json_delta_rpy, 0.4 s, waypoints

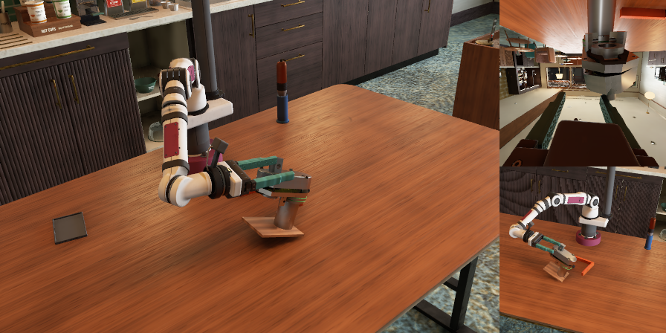R 488 -66 203, 14 98 -13, -98 16 10, 59. Camera 1208 -676 737, -70 52 -49, 61 79 -5

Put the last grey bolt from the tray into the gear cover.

{"arm": {"position": {"x": -39.6, "y": 87.2, "z": 15.5}, "rotation": {"roll": -10.2, "pitch": 8.7, "yaw": 14.0}, "grip": 0.75}}
